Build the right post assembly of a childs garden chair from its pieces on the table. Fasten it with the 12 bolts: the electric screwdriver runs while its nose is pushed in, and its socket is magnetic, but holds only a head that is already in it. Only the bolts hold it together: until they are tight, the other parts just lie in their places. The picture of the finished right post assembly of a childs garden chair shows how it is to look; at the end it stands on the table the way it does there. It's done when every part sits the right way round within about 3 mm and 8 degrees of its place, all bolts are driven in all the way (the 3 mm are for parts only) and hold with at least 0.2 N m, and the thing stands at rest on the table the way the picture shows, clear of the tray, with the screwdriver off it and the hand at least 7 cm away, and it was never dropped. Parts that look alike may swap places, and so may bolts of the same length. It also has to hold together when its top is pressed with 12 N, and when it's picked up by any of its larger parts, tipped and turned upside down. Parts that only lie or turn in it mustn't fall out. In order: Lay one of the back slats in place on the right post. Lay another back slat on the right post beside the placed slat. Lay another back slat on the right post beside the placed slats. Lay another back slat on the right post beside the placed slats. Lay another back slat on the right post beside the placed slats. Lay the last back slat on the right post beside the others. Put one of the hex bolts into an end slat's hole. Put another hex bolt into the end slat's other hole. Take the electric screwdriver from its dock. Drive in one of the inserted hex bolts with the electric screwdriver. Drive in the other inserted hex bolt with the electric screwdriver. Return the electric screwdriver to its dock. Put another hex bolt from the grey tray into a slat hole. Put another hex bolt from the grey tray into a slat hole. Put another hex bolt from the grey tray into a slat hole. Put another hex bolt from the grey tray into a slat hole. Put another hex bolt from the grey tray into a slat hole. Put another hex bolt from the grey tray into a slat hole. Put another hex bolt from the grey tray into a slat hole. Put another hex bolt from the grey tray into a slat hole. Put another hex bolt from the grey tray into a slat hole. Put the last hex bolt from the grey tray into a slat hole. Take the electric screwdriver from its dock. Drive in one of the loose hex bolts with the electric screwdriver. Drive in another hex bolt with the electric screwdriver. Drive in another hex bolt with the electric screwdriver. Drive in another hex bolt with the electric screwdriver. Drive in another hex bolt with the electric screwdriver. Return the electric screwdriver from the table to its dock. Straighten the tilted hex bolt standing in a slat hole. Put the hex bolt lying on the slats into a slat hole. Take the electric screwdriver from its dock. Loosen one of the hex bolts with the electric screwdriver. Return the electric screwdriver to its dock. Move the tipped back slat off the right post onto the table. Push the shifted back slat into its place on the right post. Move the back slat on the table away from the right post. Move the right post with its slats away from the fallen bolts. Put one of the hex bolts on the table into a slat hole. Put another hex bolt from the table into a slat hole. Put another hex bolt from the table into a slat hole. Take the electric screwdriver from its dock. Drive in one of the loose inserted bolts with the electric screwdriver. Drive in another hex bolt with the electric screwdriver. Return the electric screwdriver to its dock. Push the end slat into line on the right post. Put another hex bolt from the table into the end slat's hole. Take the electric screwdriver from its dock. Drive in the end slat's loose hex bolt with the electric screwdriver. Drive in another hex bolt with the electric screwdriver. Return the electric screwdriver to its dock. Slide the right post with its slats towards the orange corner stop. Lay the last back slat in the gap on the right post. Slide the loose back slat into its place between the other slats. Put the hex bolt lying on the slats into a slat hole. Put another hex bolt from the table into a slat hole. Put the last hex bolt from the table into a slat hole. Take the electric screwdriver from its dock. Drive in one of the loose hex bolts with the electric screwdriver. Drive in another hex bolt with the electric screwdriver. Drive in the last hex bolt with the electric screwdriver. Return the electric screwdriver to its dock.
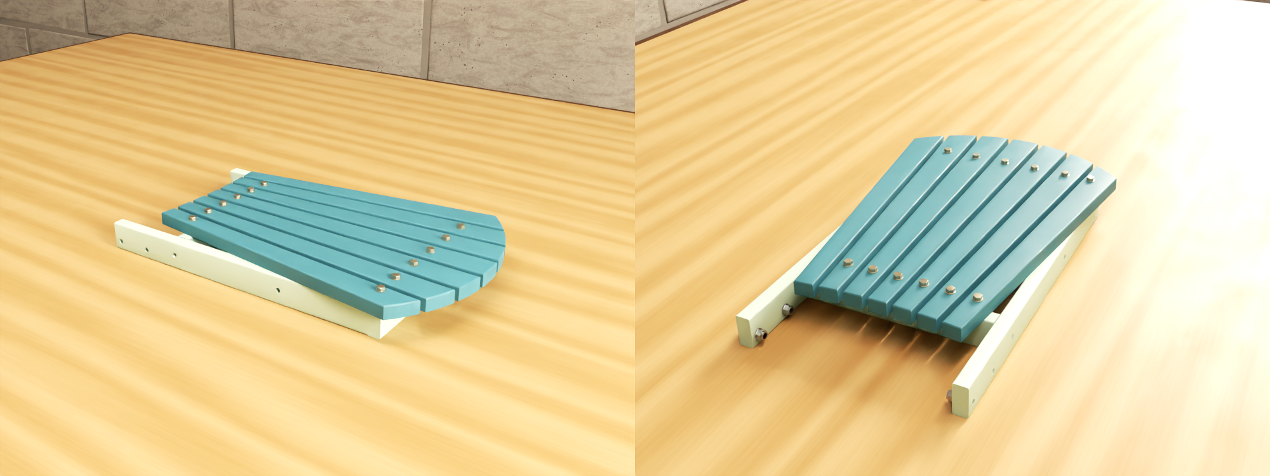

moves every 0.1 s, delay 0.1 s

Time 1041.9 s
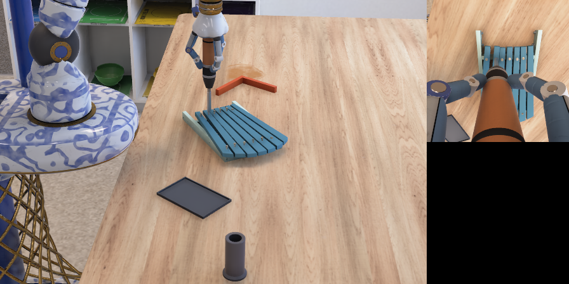C529 R498682683498600506600502493029t500475646i519511645m482510644e445570643

R500502500t501523488
R500504500t501523488
R500505499t501522489
R499504499t501522489
Rt501523488
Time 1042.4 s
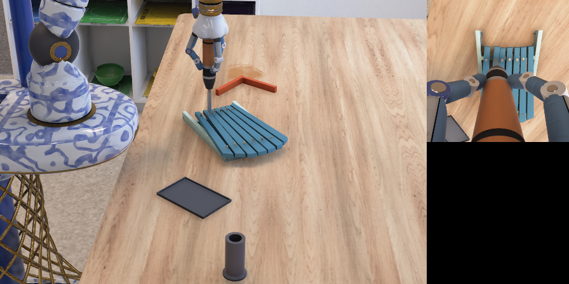C529 R498682683498600506600502493029t500476646i520511645m482510644e446570643

Rt501523488
Rt501522489
Rt501522489
Rt501522488
Rt501523488i477483484
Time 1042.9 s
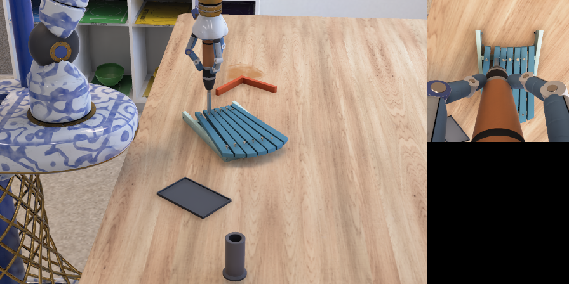C529 R498683683499600506600502493029t500476646i520511645m482510644e446570643

R500501500t501523488
R500498500t501522489
R500496500t501522489
R500496500t501522489
R500495500t501523488
